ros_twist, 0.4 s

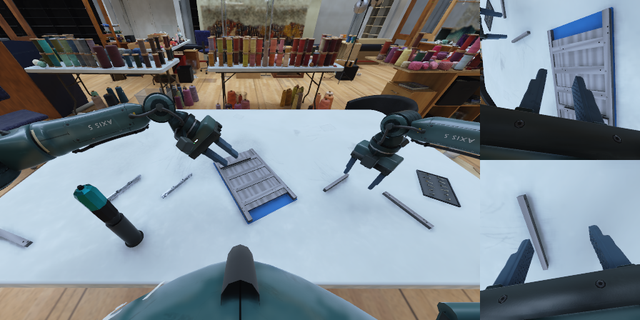R 483 -411 70, 1 1 -100, -83 -55 -1, 74. L 457 33 183, 0 -71 -71, 0 71 -71, 34. Base. Head 0 42. Camera 113 0 484, 74 0 -67, 0 -100 0

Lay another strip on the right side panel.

right_twist: {linear: {x: 0.078, y: 0.028, z: -0.055}, angular: {x: 0.00, y: 0.00, z: -0.06}}
right_gripper: {position: 0.042}
left_twist: {linear: {x: 0.000, y: 0.000, z: 0.000}, angular: {x: 0.00, y: 0.00, z: 0.00}}
left_gripper: {position: 0.034}
cmd_vel: {linear: {x: 0.000, y: 0.000}, angular: {z: 0.000}}
head: {pan: 0.00, tilt: 0.00}
